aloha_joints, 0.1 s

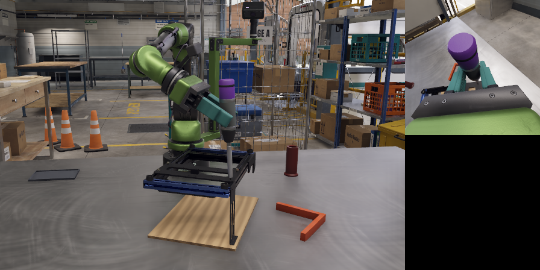R joints 53 33 -12 75 39 93 52, 414 -367 283, 80 30 -52, 33 -94 -3, 34. Camera 859 -1052 431, -58 78 -22, 80 60 0
[0.932, 0.575, -0.205, 1.303, 0.689, 1.619, 0.909, 0.36]

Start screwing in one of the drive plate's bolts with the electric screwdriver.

[0.933, 0.583, -0.203, 1.314, 0.689, 1.615, 0.903, 0.00]
